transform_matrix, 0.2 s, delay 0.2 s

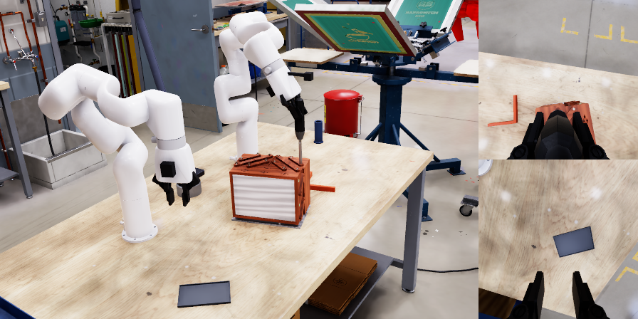R 400 -451 290, 0 0 -100, 92 40 0, 34. L 479 66 394, 50 8 -86, 16 -99 0, 34. Camera 1299 -1315 907, -57 73 -39, 80 59 -7
right matrix: -0.395 0.918 -0.003 0.400 0.919 0.395 -0.002 -0.451 0.000 -0.004 -1.000 0.290; gripper: 0.034
left matrix: 0.852 0.162 0.498 0.479 0.142 -0.987 0.078 0.066 0.504 0.004 -0.863 0.394; gripper: 0.034

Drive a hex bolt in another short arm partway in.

left matrix: 0.852 0.162 0.498 0.479 0.142 -0.987 0.077 0.066 0.504 0.005 -0.864 0.394; gripper: 0.000
